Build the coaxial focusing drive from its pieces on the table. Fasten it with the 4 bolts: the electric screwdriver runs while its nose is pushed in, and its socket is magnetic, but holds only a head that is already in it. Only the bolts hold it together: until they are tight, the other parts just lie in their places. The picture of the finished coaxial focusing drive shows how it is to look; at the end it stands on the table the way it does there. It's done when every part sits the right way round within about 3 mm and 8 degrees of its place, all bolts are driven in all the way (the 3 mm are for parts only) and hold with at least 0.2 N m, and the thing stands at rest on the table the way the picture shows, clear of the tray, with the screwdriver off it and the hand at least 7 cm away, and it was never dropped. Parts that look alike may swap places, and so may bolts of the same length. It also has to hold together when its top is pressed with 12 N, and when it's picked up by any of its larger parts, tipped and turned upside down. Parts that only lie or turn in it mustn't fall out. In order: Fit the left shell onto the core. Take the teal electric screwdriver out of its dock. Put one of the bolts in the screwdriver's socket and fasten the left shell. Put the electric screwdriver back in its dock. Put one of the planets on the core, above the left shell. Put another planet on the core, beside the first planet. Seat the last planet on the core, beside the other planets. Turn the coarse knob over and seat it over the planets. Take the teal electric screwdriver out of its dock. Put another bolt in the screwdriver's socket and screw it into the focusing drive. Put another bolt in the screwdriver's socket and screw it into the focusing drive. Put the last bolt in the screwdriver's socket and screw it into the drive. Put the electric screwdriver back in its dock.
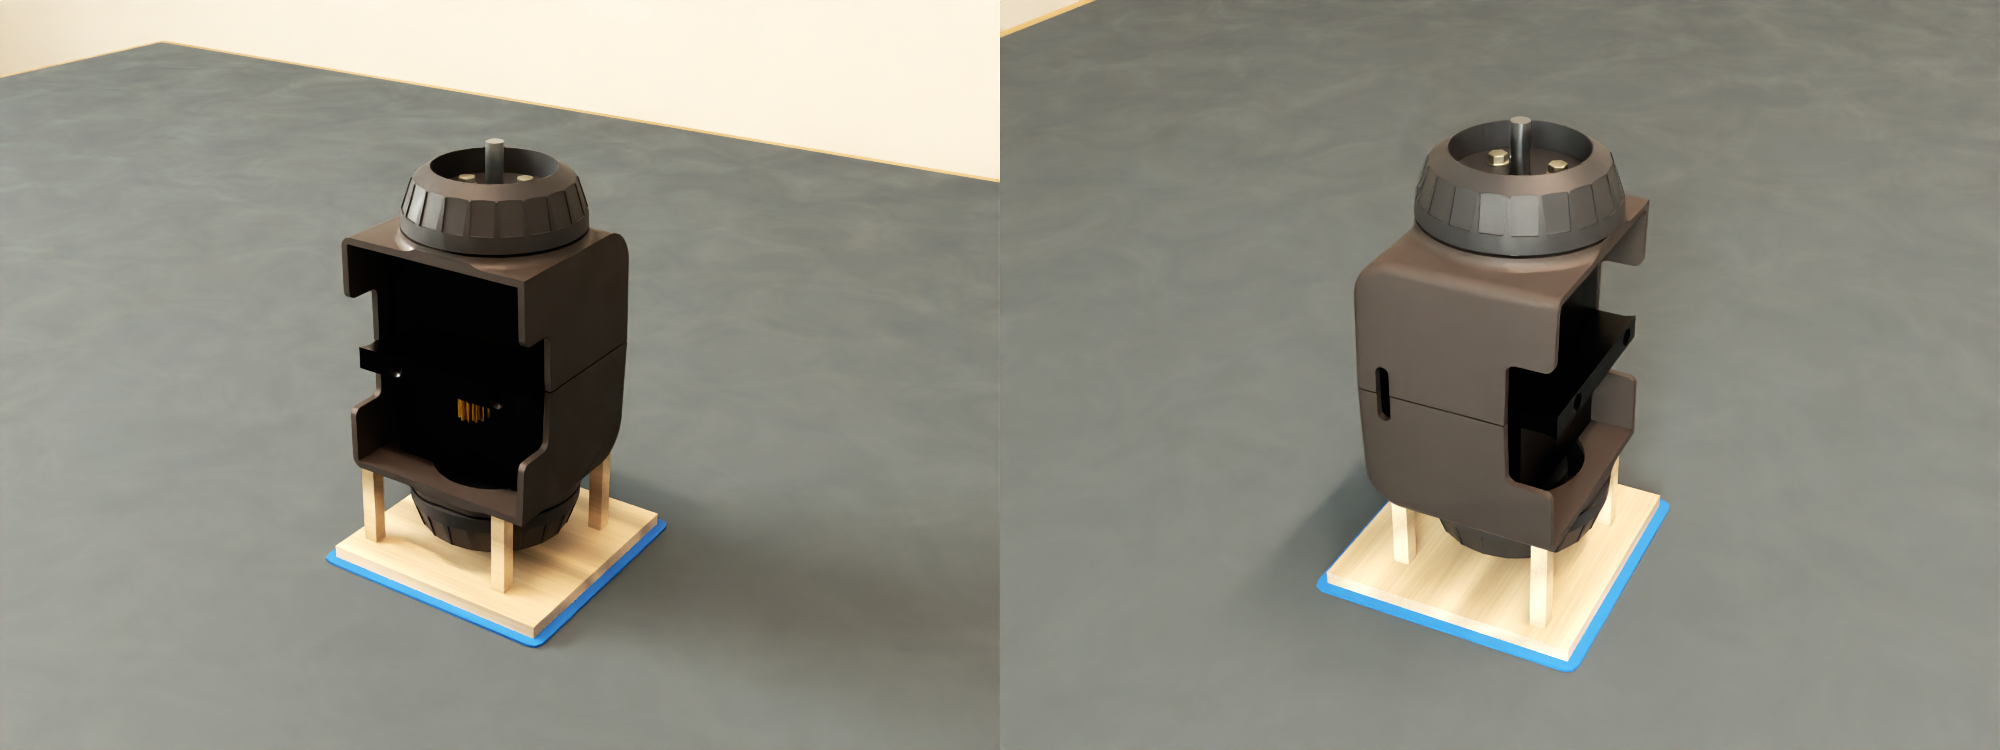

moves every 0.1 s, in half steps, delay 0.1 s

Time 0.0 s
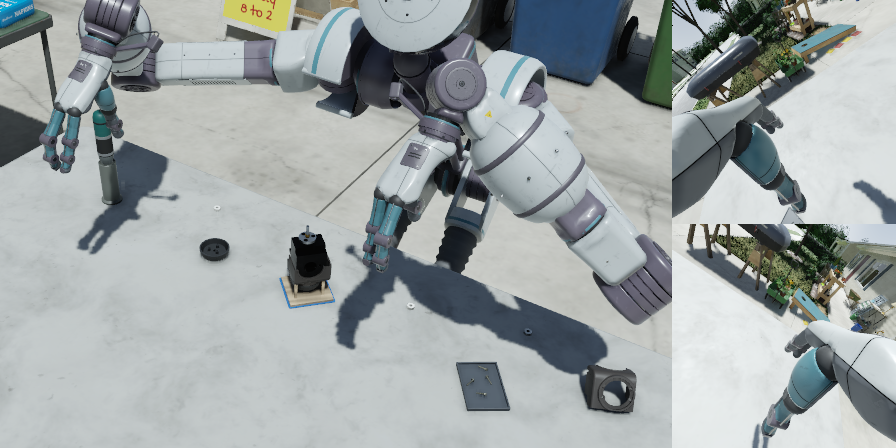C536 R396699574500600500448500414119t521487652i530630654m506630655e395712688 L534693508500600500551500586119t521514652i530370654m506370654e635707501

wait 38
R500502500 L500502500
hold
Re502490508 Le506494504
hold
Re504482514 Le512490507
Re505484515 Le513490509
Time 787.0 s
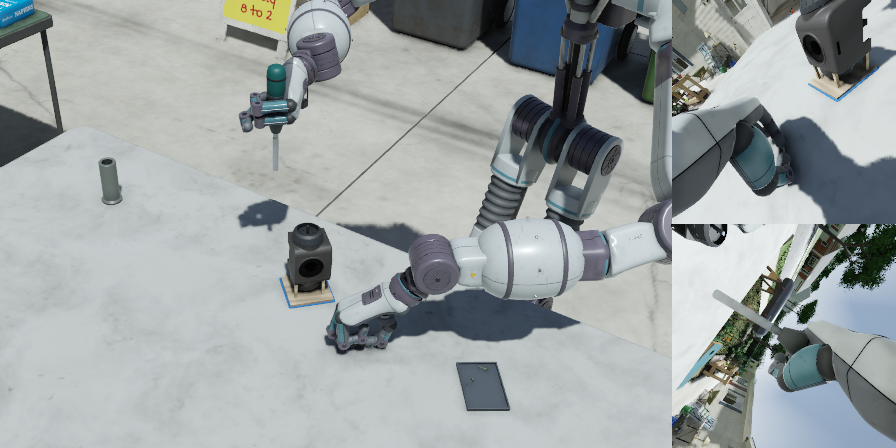C536 R463683583409502458542499409000t547574629i529548584m507547583e509687743 L526777526500600499600500506003t524460633i527428635m509445583e664707536

L511498482500534500500
L507498486501530502500
L504498494503520501500t501496499
L501502497t500498500i500501500m500500501
Lt500501501i500498501m500501505
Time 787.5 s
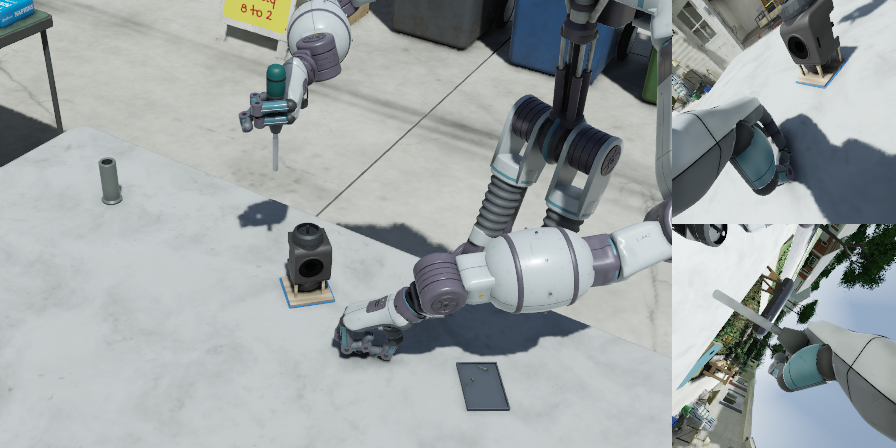C536 R463683583409502458542499409000t547574629i529548584m507547583e509687743 L528777522500600500598500480000t525457632i527429634m509445583e663701531

Rm501508490 Lt499503501i499496501m500501506
Lt499505500i499494500m500500506
Lt499505500i499495500
Lt500505500i500495500m500500502
Rm500508490 Lt500505500i499495500m500500502
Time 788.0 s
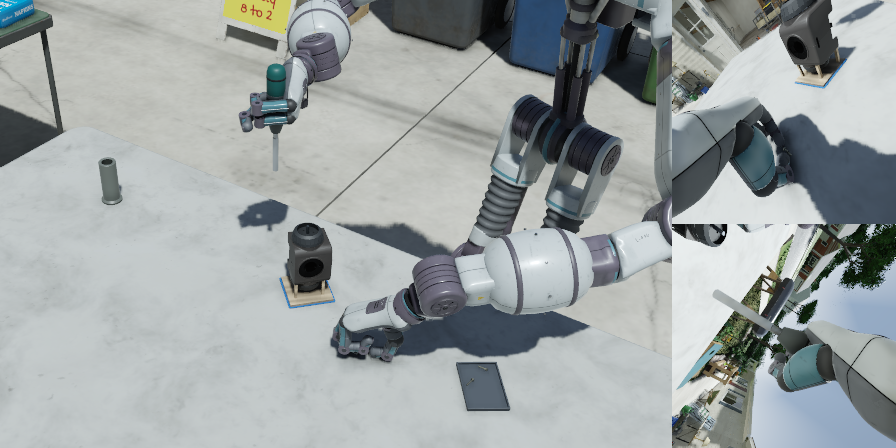C536 R463683583409502458542499409000t547574629i529548584m508547583e509687743 L528777522500600501598500480006t524461633i526423635m509446590e662701531

Lt500503500
Lm500500502
hold
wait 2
L501498502
L501494502
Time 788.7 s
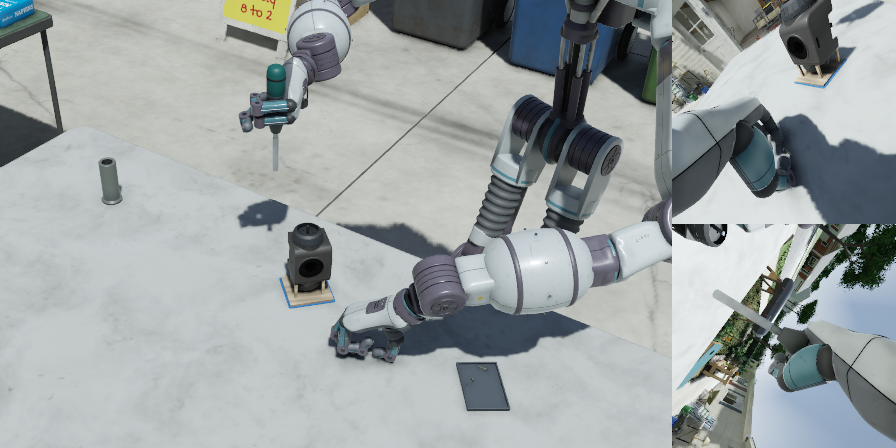C536 R463683583409502458542499409000t547574629i529548584m508547583e509687743 L528777522500600501598500480013t524465633i526419635m509446593e662701531

L500486500
L500476500
L500468500
L501466502e507482486
L501466502
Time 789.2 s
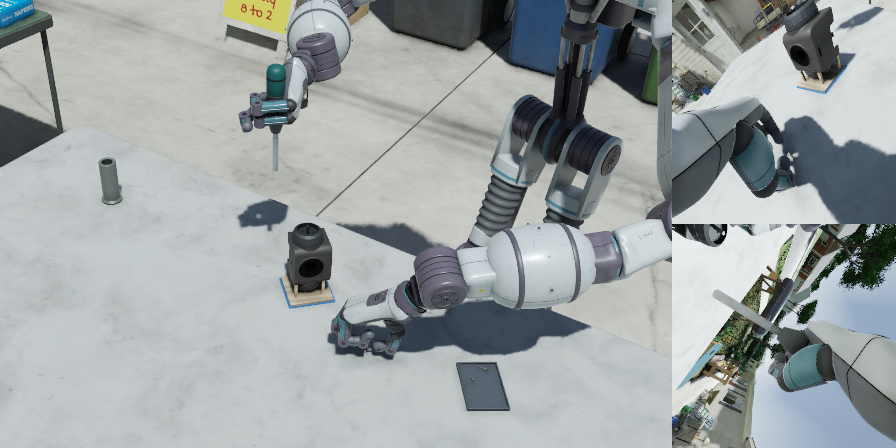C536 R463683583409502458542499409000t547574629i529548584m508547583e509687743 L528772522500600500598500480013t524465633i526419635m509446593e663700530

L502476499
Rm499508490
Ri502507489
hold
Rm500508490
hold
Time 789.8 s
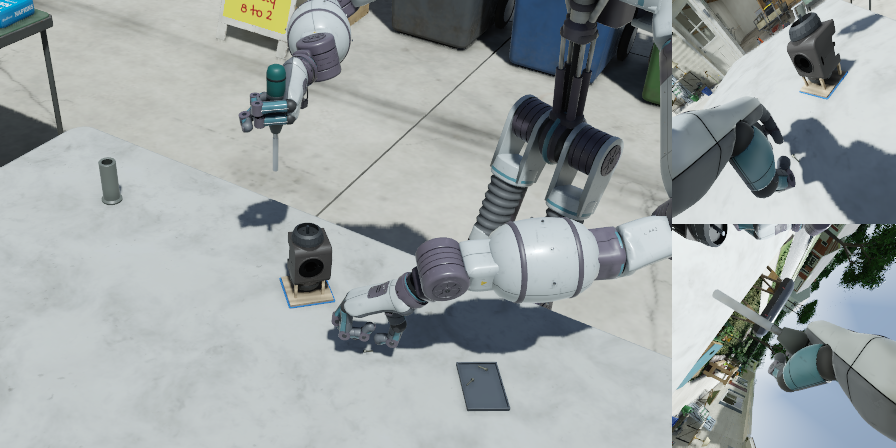C536 R463683583409502458542499409000t548574629i529548584m508547583e509687743 L528768522500600501598500480013t524465633i526419635m509446593e664697528

hold
hold
Ri501508489
hold
hold
hold
Rm500508490
hold
hold
hold
hold
hold
Ri501508489
hold
hold
hold
hold
hold
Rm501508490
hold
hold
hold
Rm500508490
hold
hold
hold
hold
hold
Rm500508490
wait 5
Ri500508489
hold
hold
Rm500508490
Ri501508489
hold
hold
hold
hold
Lt500499500i500501500
L501500502500490500500t500495500i500505500
Ri502508489 L504500503500480500500
L505500502500470500500i500505500
L505498502498464501500
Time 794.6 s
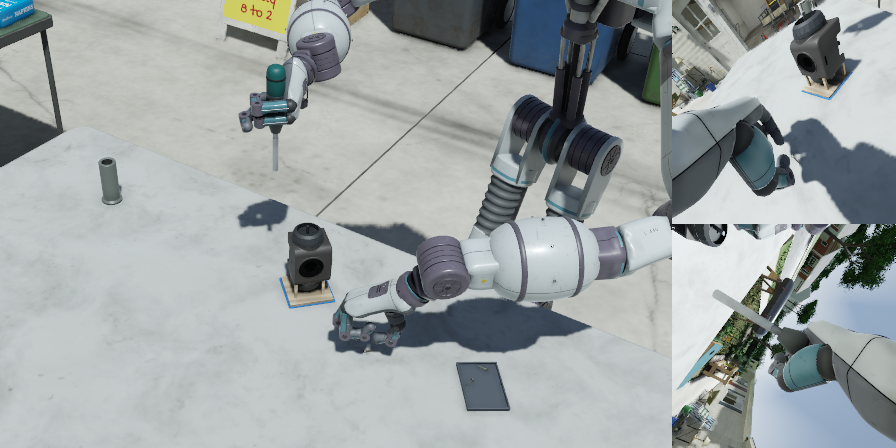C536 R463683583409502458542499409000t547575629i529548584m508547583e509687743 L528768522500600501599500486007t524462633i526422635m509446593e665698529

L504500503498462501500t500499500i500501500
L504500505500460500500t500498500
L504500503500460500500t500501500i500502500m500500499
L504500503497460499500t500500499i500503499m500500496
Ri501508489 L502500504497460499500t500499500i500500501m500500501
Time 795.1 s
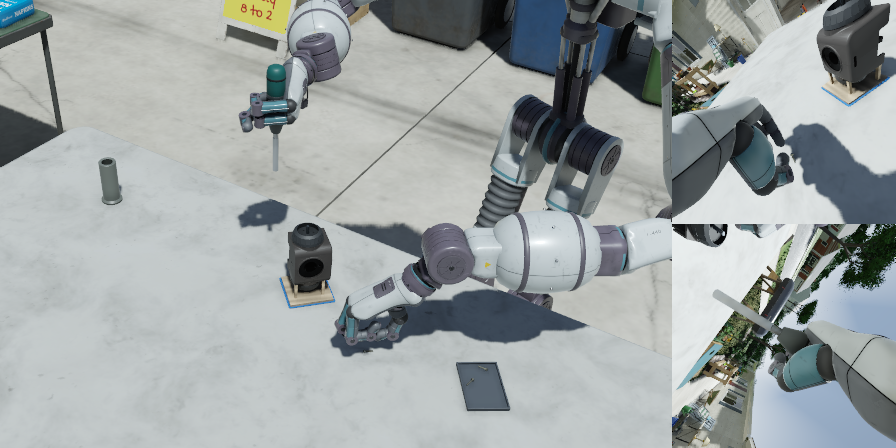C536 R463683583409502458542499409000t547574629i530548584m508547583e509687743 L529768522500600501598500520004t524460633i527425635m509446593e669704534

L502498504498460501500i500499500m500500502
L502500504500460500500
L501502502499460498500
L501500502497460499500
L501500502497460499500
